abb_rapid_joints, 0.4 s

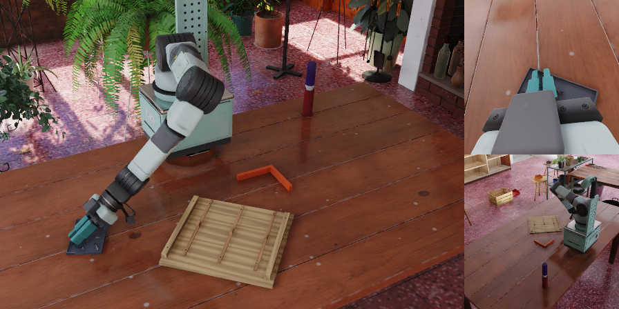R joints 11 79 -37 111 31 -30 44, 297 -480 25, 5 -81 -59, -100 -6 0, 10. Camera 1553 -698 1068, -73 42 -54, 48 88 2
MoveAbsJ [10.8,79.1,-37.1,111.1,31.4,-29.6,43.7], vmax, fine, tool0;
g_MoveTo 10.2;

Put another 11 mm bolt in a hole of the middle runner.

MoveAbsJ [10.8,79.5,-37.0,110.7,31.7,-29.6,43.7], vmax, fine, tool0;
